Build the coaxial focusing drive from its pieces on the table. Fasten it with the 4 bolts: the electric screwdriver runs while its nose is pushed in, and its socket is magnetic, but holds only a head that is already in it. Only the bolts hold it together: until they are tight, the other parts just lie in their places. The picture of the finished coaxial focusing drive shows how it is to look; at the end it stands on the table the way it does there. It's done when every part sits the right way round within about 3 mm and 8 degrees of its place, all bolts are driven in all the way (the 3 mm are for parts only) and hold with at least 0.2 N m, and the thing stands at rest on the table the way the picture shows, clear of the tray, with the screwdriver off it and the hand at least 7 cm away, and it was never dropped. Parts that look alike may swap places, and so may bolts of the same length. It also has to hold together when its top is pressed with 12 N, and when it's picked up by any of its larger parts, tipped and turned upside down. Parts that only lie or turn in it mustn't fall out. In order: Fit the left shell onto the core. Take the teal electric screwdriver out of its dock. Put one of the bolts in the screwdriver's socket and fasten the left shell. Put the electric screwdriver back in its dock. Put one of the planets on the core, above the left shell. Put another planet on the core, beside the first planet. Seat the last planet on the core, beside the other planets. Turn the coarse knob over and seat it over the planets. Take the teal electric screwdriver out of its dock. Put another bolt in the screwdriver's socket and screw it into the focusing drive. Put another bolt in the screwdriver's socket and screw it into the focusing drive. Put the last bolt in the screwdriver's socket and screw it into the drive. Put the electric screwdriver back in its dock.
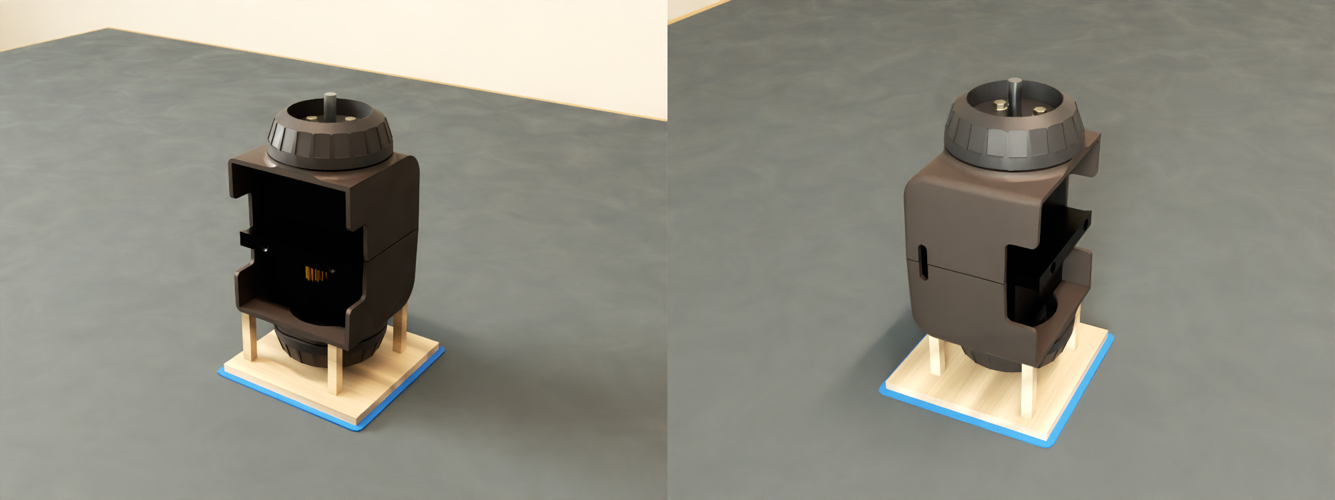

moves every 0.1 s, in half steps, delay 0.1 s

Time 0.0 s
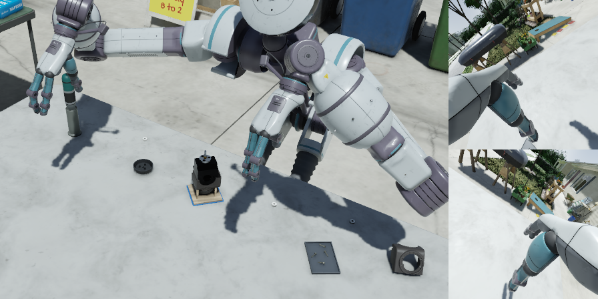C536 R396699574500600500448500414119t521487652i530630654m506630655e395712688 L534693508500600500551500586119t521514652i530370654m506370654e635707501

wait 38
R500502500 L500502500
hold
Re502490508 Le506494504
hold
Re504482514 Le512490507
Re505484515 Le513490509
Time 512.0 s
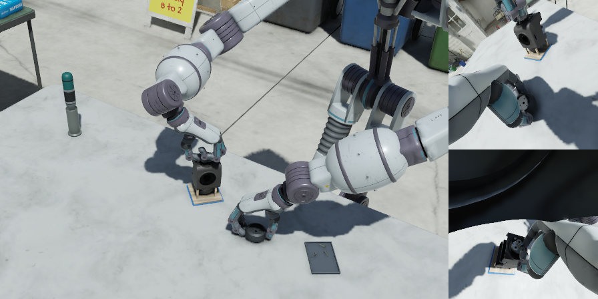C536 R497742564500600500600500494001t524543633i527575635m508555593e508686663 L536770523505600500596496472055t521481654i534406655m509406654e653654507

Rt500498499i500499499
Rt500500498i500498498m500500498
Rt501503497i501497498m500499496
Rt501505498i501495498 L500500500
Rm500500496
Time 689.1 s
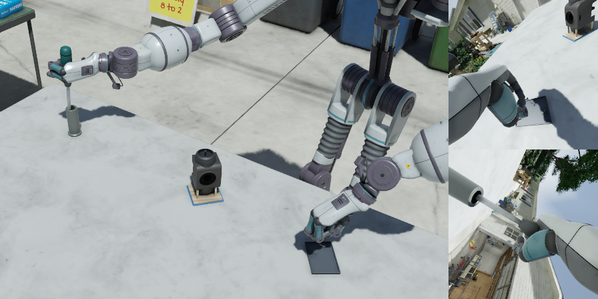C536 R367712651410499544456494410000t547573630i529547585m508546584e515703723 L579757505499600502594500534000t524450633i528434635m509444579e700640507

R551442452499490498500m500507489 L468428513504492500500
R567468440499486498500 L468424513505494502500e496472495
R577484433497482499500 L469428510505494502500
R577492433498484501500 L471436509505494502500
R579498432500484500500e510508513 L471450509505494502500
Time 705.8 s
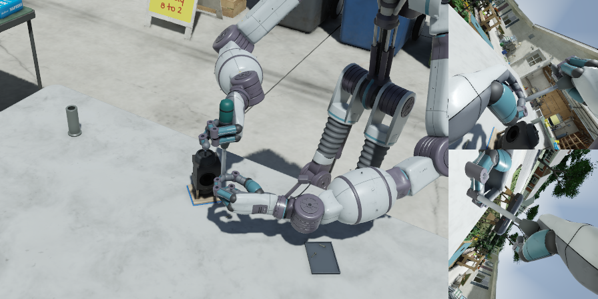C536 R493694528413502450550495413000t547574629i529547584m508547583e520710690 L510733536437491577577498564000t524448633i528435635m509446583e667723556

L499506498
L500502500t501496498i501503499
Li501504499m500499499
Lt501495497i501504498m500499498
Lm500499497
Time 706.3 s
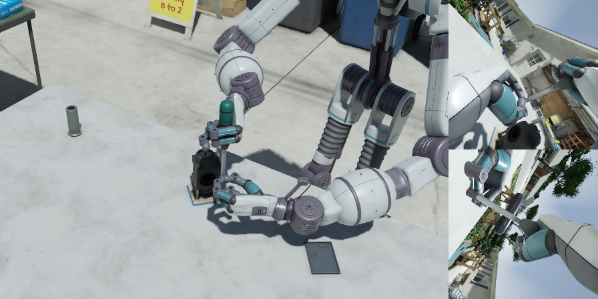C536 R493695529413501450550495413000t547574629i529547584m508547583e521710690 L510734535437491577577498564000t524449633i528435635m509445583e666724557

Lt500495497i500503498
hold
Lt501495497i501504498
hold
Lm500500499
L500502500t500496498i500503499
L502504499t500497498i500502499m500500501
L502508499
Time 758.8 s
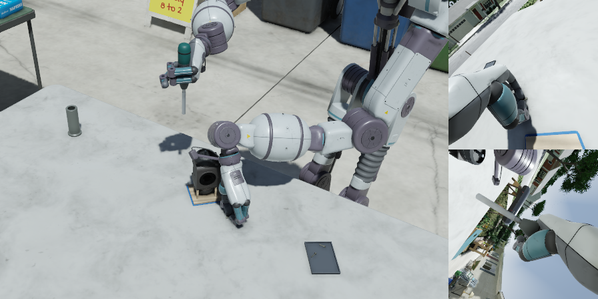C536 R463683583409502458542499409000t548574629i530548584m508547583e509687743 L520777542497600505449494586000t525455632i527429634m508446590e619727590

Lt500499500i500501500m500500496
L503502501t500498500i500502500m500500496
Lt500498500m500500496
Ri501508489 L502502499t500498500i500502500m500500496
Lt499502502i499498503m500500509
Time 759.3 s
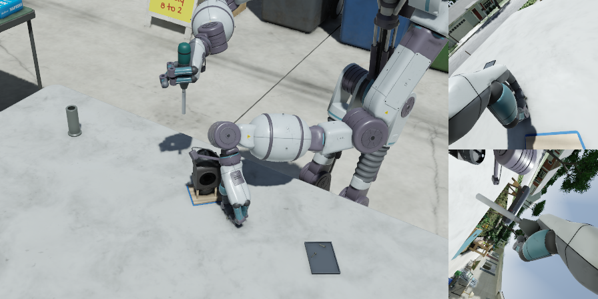C536 R463683583409502458542499409000t548574629i530548584m508547583e509687743 L520777542497600506449494586000t525451631i528432633m509446584e620727591

L500502500t499499502i500501503
Lt499497501i500502502
Lt500501500i500499501
Lt500498499i500502499m500500499
Rm499508490 Lt501495498i501504499m500500496
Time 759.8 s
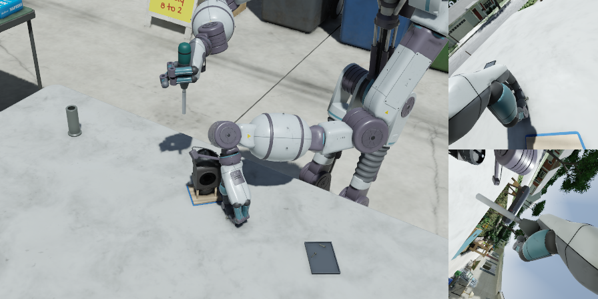C536 R463683584409502458542499409000t547574629i529548584m508547583e509687743 L520777542497600505449494586000t524451633i528433635m509446592e620727590

Lt501494498i501505499
Lm500500496
Ri501508489m500508490 Lm500500496
L498502501m500500496
L498498501t501494497m500500496
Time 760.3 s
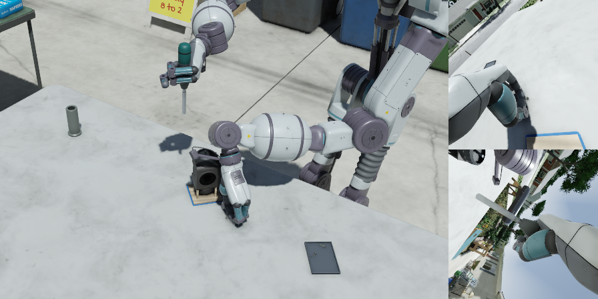C536 R463683584409502458542499409000t547574629i529548584m507547583e509687743 L520777542497600505449494586000t524451633i528434635m509446587e620727590

L498490501i501505497m500500496
L500484500m500500496
L500480500i500504498m500500497
L500480500i500504498m500499498e500496491
L500478500m500499498
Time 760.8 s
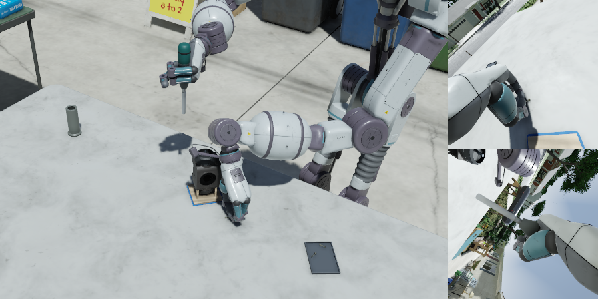C536 R463682583409502458542499409000t547574629i529548584m507547583e509687743 L520774542497600506449494586000t524450633i528435635m509446580e619727590

L500476500m500499499
L501486502m500499499
Rm501508490
hold
L500500500
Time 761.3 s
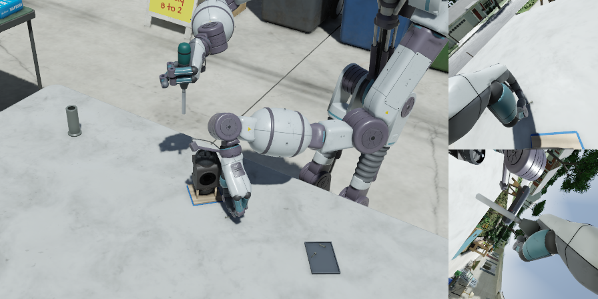C536 R463683583409502458542499409000t547574629i529548584m508547583e509687743 L520770542497600506449494586000t524450633i528435635m509444578e619726589

hold
hold
Rm500508490
hold
hold
hold
hold
hold
hold
hold
hold
hold
hold
hold
hold
Rm499508490
hold
hold
hold
Rm500508490
hold
hold
hold
hold
hold
hold
Rm501508490
hold
hold
hold
hold
hold
hold
hold
Rm500508490
hold
hold
hold
hold
hold
hold
hold
hold
Rm499508490
hold
hold
hold
hold
hold
Rm500508491
hold
hold
hold
Rm501508490
hold
hold
hold
hold
Rm500508490
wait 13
Rm499508490
hold
hold
Ri501507488m500508490
hold
hold
hold
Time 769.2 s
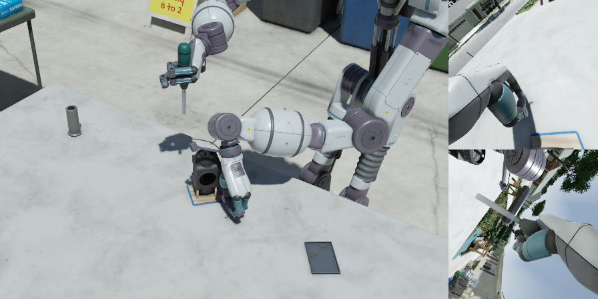C536 R463683583409502458542499409000t547574629i529548584m508547583e509687743 L520770542497600506449494586000t524450633i528435635m509444578e619726589

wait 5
Ri501508489m501508490
hold
hold
Rm500508490
hold
hold
L500496500
L500476500t500499499i500500499m500501503
L497456499500502500500t500509502i499491500m500500507
L499456498498512501500t500515502i498484501m500501512
L501476497498526501500t500515502i498485501m500500506
L503492496499534498500m500500507
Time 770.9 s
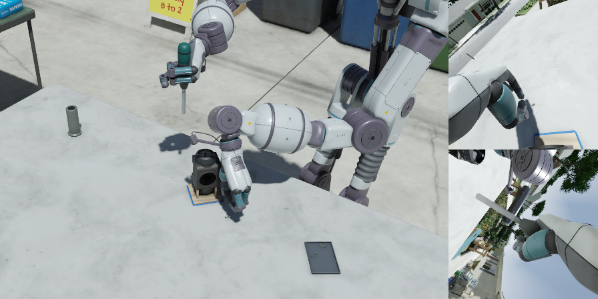C536 R463682583409502458542499409000t547574629i529548584m508547583e509687743 L519763542496600505452494587002t524457634i527426635m509445586e619726588

L500496496500538500500t500504499m500500504e538506467
L500498496498540501500
L503502496499540503500t500500499
L501500497499538503500
L500498496499538503500
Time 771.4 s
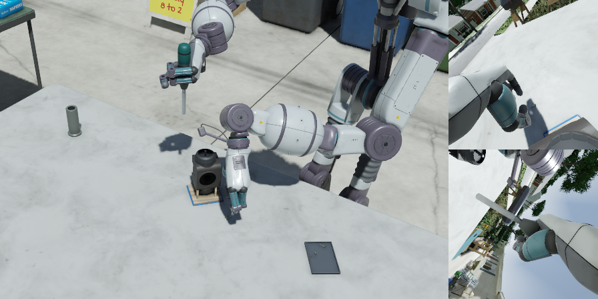C536 R463683583409503458542499409000t547574629i529548584m508547583e509687743 L520763541499600505482495598015t524466634i526417635m509445593e629728580

L501500497498540501500
L500500496498540501500
L500498496499538503500e540496464
L500498496501538502500
L502498495501538502500
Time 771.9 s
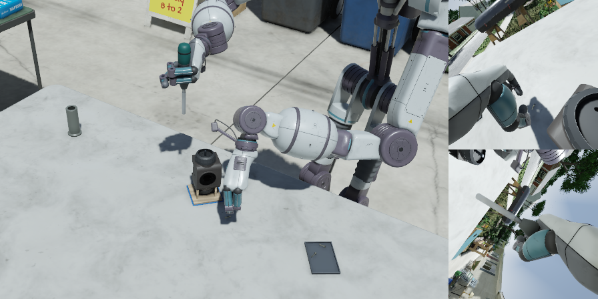C536 R463683583409502458542499409000t547574629i529548584m508547583e509687743 L519762540500600503517497599015t524466634i526417635m509445593e638728573

L502500495499540503500
L503500496499540503500
Ri502508489 L503502496499538503500
L502500495501538502500
Rm499508490 L502500495500538500500e533482458
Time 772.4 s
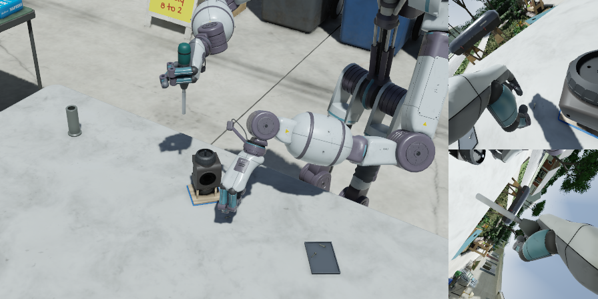C536 R463683583409502458542499409000t547574629i529548584m508547583e509687743 L520762539500600502549498587015t524466634i526417635m509445593e648726564

L499498494499540503500
L501500493499540503500
Rm500508490 L501500493501538502500
Ri501508489 L501498493501538502500
L500500496501538502500
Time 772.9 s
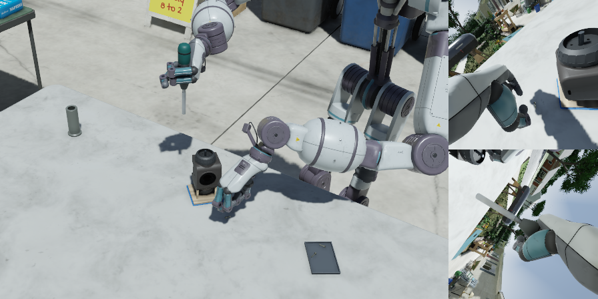C536 R463683583409502458542499409000t548574629i530548584m507547583e508687743 L520762538501600500576499566015t524466634i526417635m509445593e655721554

L501504497499536503500
L495520504501524502500
L492538511
L489544514
L490536511
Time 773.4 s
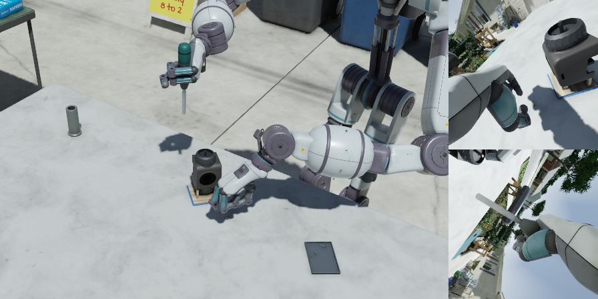C536 R463683583409502458542499409000t548574629i529548584m507547583e509687743 L519766538500600500589500545015t524466634i526417635m509445593e658718550

L495520504
hold
hold
hold
hold
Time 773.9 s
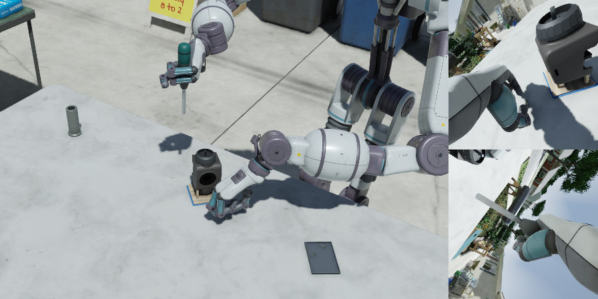C536 R463683583409502458542499409000t548574629i529548584m507547583e508687743 L518771540500600500589500546015t524466634i526417635m509445593e657719552

Ri501508489
hold
Rm501508490
hold
hold
Rm500508490
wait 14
Rm499508490
hold
hold
Rm500508490
Ri501508489
hold
hold
hold
hold
hold
hold
hold
hold
hold
Rm501508490
hold
hold
Rm500508490
hold
hold
hold
hold
hold
hold
L500504500500498500500
L500512500500492500500
L500520500500488500500
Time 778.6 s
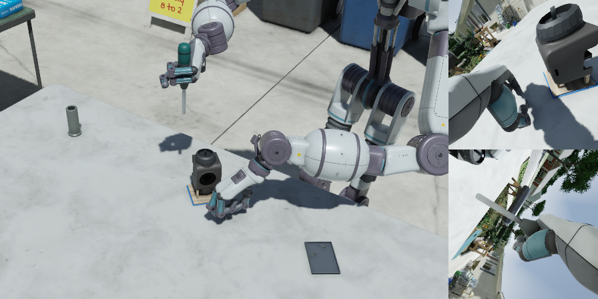C536 R463683583409502458542499409000t547574629i529548584m508547583e508687743 L518771540500600500589500546015t524466634i526417635m509445593e657719552

L501522502
L503518501e501500502
L503514501
L500510500
L501510502
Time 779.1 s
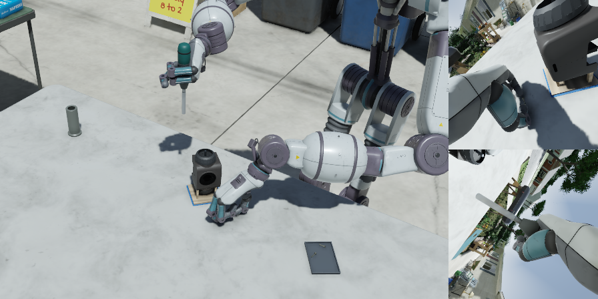C536 R463682583409502458542499409000t547574629i529548584m508547583e509687743 L518776540500600500586500551015t524466634i526417635m509445593e657721554

L500506500
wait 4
Rm499508490
hold
hold
Rm500508490
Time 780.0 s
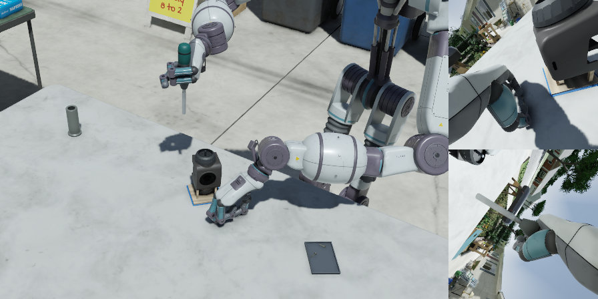C536 R463683583409502458542499409000t547574629i529548584m507547583e509687743 L518777540499600500586501551014t524466634i526417635m509445593e656721555

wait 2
Lt500499500i500501501
L501502502t500495500i500504501
hold
L502502504i500505500
Li501505500
Lt500499500i501505500
Rm501508490 Lt500499500i500505500
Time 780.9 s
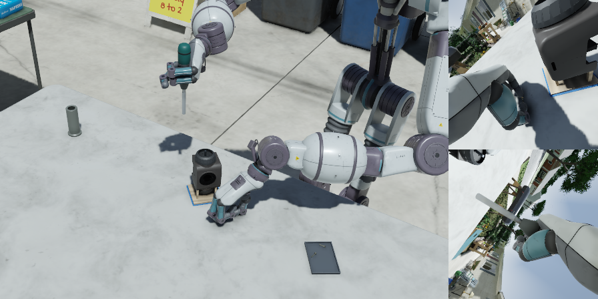C536 R463683583409502458542499409000t547574629i529548584m507547583e509687743 L518777540499600500586501551007t524461634i526423635m509445593e656721555

Lt500497500i500505500
Lt500496499i500505500
Rm500508490 Lt500500499i500501500
Lt500498498i500501499m500501499
Lt501498498i501502498m500501496
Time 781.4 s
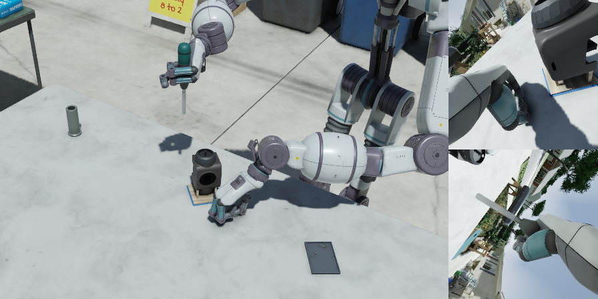C536 R463683583409502458542499409000t547574629i529548584m508547583e509687743 L518777540499600500586500551004t524460634i527427635m509445593e656721555

Lt501496499i501503499
Lt501497499m500500496
Lm500500496
Lm500500496
Lm500500497
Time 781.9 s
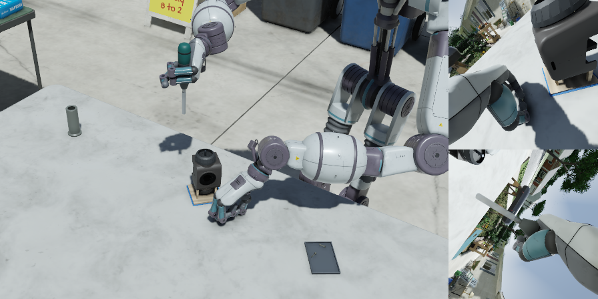C536 R463683583409502458542499409000t547574629i529548584m508547583e509687743 L518777540500600500586500551003t524460633i527428635m509446586e656721555

Lm500499497
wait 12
Rm499508490
hold
hold
Rm500508490
hold
hold
hold
hold
hold
hold
hold
hold
Rm501508490
hold
hold
hold
Rm500508490
hold
hold
hold
Li500502500
hold
hold
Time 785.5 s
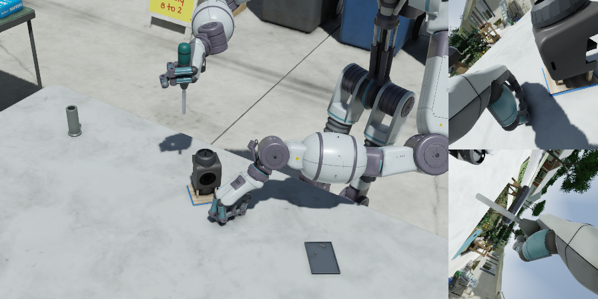C536 R463683583409502458542499409000t547574629i529548584m508547583e509687743 L518777540500600500586500551003t524460633i527428635m509445583e656721555

hold
L501500497
L504500494i500502499
L507498488499504498500
L509498482500508500500
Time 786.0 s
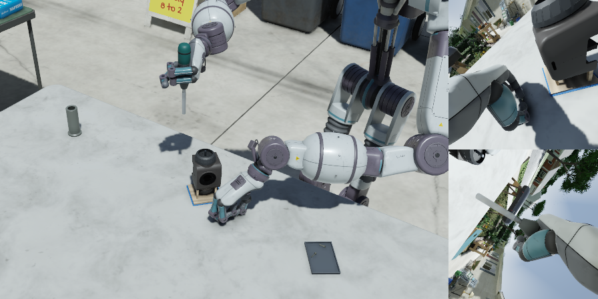C536 R463683584409502458542499409000t547574629i529548584m508547583e509687743 L518777540500600500586500551003t524460633i527428635m509445583e657721554

L513498476500516500500
L516498473500524500500
L517498470500530500500
Rm499508490 L516500468502534499500
L518502467502536499500
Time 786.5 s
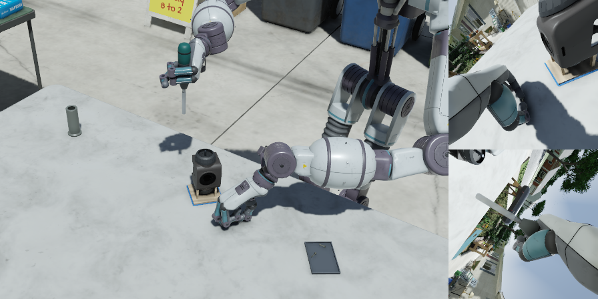C536 R463683583409502458542499409000t547574629i529548584m508547583e509687743 L521776534500600499593500536003t524460633i527428635m509445583e661716547

L519498465501536502500
Rm500508490 L519500469503536501500
L518502467503534501500
L516500473503534501500
L515500475502534499500
